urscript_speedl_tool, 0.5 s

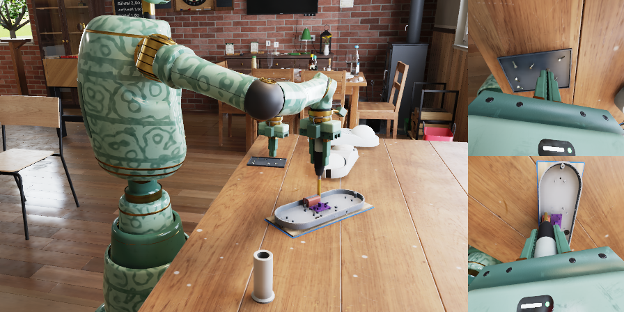R 244 395 1108, 3 100 -4, 72 -4 -69, 30. L 144 504 1508, -2 100 -4, 83 0 -56, 2. Base. Camera 542, -1 32 95, 100 2 0

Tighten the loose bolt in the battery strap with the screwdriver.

speedl(in_tool([-0.001, 0.007, -0.012, 0.06, 0.00, 0.00]), a=5) # right
rq_move(255) # right
speedl(in_tool([0.000, 0.000, -0.001, 0.00, 0.00, 0.00]), a=5) # left
rq_move(254) # left
set_base([0.000, 0.000, 0.000])
